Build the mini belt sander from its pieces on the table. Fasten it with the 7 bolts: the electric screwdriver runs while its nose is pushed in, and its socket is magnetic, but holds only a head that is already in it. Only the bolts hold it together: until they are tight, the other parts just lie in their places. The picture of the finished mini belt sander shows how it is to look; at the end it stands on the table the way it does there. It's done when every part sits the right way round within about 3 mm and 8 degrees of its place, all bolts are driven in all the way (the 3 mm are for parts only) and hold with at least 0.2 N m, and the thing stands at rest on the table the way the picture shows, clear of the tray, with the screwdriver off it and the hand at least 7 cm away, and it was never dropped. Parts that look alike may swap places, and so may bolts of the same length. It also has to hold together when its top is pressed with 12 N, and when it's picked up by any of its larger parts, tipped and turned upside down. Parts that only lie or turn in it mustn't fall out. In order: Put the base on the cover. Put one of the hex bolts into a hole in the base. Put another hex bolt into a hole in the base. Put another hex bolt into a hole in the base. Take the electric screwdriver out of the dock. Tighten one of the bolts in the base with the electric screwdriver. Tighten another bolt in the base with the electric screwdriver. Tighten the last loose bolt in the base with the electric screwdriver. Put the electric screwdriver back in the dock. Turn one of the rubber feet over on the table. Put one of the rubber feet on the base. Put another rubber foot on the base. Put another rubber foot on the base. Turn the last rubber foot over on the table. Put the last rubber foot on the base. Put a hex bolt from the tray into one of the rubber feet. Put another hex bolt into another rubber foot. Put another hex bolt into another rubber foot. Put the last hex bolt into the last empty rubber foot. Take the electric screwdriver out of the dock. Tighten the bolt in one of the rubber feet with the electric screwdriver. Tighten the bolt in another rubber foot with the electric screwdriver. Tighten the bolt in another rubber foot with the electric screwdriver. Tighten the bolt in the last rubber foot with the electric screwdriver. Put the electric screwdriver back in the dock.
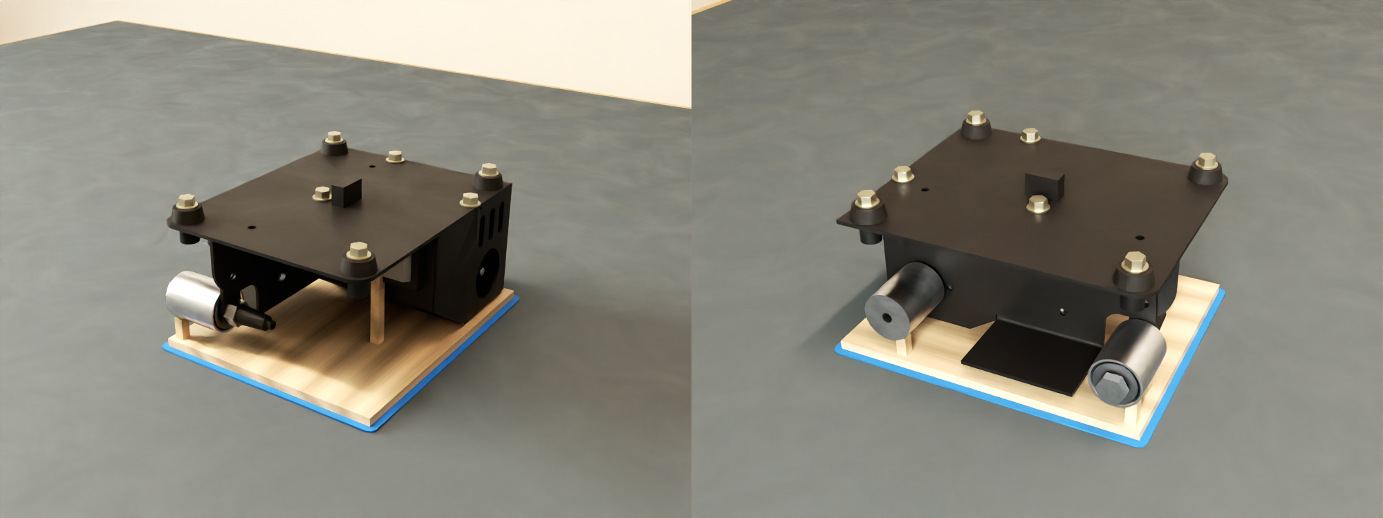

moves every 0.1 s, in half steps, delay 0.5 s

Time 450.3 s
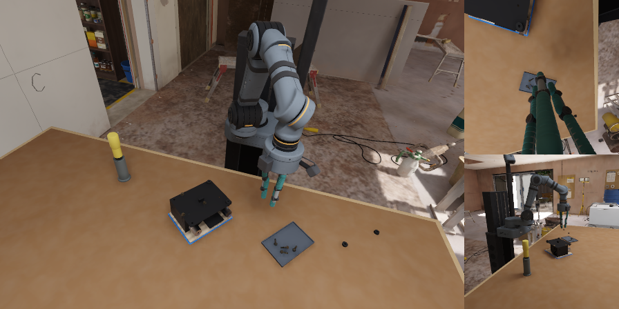C539 R548640374500600500485500599028e533544427

R600510496499480497500
R599512498499480497500
R598512499499480497500
R600514499498482499500
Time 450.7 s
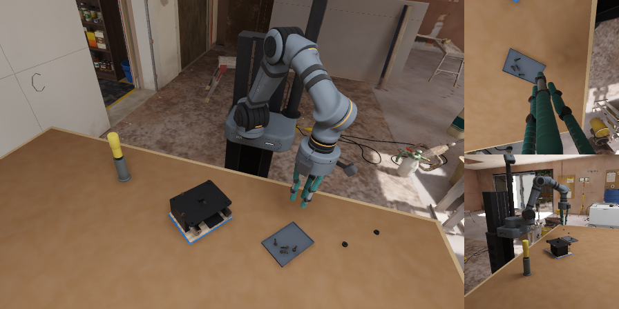C539 R573640374499600500469500595028e549547421

R602518497498482499500
R603520498498480499500
R604522501499480497500
R601528501499482497500
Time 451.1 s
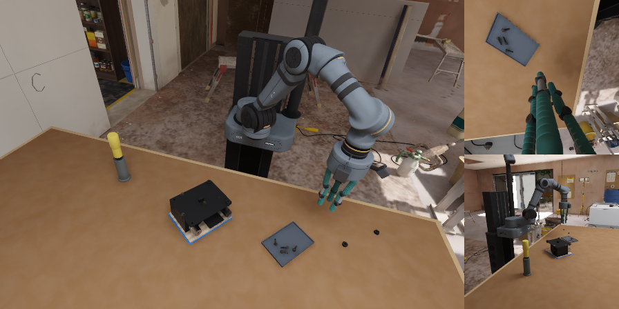C539 R592642373500600501457499590028e559550418

R597536501498482499500
R591548500498482499500
R580558498498484499500
R558566497498490496500
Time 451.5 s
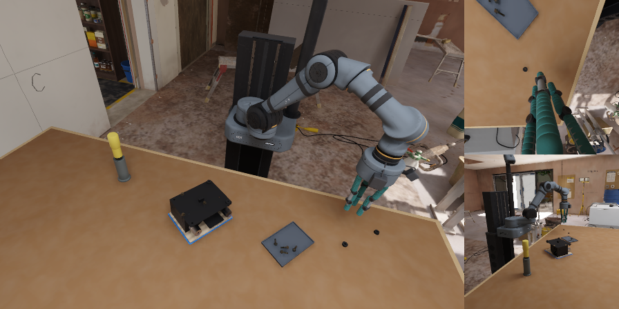C539 R614645372499600500445499583028e575557414

R537566496498494496500
R518556497
R509546496
R502532497
